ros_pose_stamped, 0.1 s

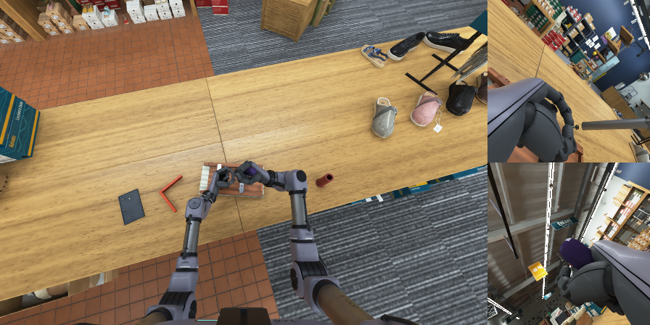R 373 35 1065, -53 82 20, 78 39 48, 0, tips 35 64 103, 21 39 66, 5 38 66, -11 34 62, -26 31 59. L 461 42 867, 34 -93 -13, -93 -36 14, 0, tips 15 -40 108, 21 -51 109, 5 -43 67, -12 -41 60, -27 -39 54. Base. Head 0 69. Camera 216 0 1645, 36 0 -93, 0 -100 0
right_pose: {position: {x: 0.3734, y: 0.0354, z: 1.0649}, orientation: {x: -0.152, y: -0.615, z: -0.531, w: 0.562}}
right_gripper: {position: 0.0000}
right_thumb: {thumb_x: 0.0349, thumb_y: 0.0638, thumb_z: 0.1026}
right_index: {index_x: 0.0213, index_y: 0.0388, index_z: 0.0663}
right_middle: {middle_x: 0.0050, middle_y: 0.0380, middle_z: 0.0663}
right_ring: {ring_x: -0.0108, ring_y: 0.0335, ring_z: 0.0622}
right_little: {little_x: -0.0257, little_y: 0.0310, little_z: 0.0591}
left_pose: {position: {x: 0.4610, y: 0.0416, z: 0.8671}, orientation: {x: 0.643, y: -0.388, z: 0.513, w: 0.415}}
left_gripper: {position: 0.0000}
left_thumb: {thumb_x: 0.0154, thumb_y: -0.0403, thumb_z: 0.1078}
left_index: {index_x: 0.0212, index_y: -0.0507, index_z: 0.1090}
left_middle: {middle_x: 0.0050, middle_y: -0.0435, middle_z: 0.0671}
left_ring: {ring_x: -0.0116, ring_y: -0.0413, ring_z: 0.0596}
left_little: {little_x: -0.0274, little_y: -0.0386, little_z: 0.0538}
base: {forward: 0.0000, left: 0.0000, turn_left: 0.000}
head: {pan: 0.000, tilt: 1.200}

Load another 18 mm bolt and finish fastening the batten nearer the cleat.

right_pose: {position: {x: 0.3738, y: 0.0346, z: 1.0654}, orientation: {x: -0.152, y: -0.617, z: -0.531, w: 0.561}}
right_thumb: {thumb_x: 0.0345, thumb_y: 0.0653, thumb_z: 0.1016}
right_index: {index_x: 0.0213, index_y: 0.0459, index_z: 0.0593}
right_middle: {middle_x: 0.0060, middle_y: 0.0471, middle_z: 0.0575}
right_ring: {ring_x: -0.0108, ring_y: 0.0415, ring_z: 0.0542}
right_little: {little_x: -0.0267, little_y: 0.0402, little_z: 0.0468}
left_pose: {position: {x: 0.4614, y: 0.0407, z: 0.8672}, orientation: {x: 0.643, y: -0.388, z: 0.514, w: 0.415}}
left_thumb: {thumb_x: 0.0163, thumb_y: -0.0421, thumb_z: 0.1075}
left_index: {index_x: 0.0212, index_y: -0.0472, index_z: 0.1069}
left_middle: {middle_x: 0.0050, middle_y: -0.0435, middle_z: 0.0670}
left_ring: {ring_x: -0.0114, ring_y: -0.0411, ring_z: 0.0599}
left_little: {little_x: -0.0271, little_y: -0.0387, little_z: 0.0537}
base: {forward: 0.0000, left: 0.0253, turn_left: -0.015}
